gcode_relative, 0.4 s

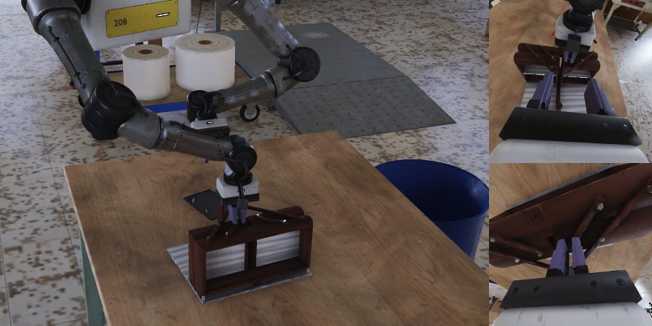R 469 37 182, 0 1 -100, -31 -95 -1, 10. L 309 84 274, 90 -26 -36, -27 -96 0, 54. Base. Camera 1778 -906 1174, -71 52 -46, 58 81 2

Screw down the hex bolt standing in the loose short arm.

T1 G91 G1 X-0.1 Y0.4 Z-0.6 A-0.1 B-0.2 C51.8 S0.0
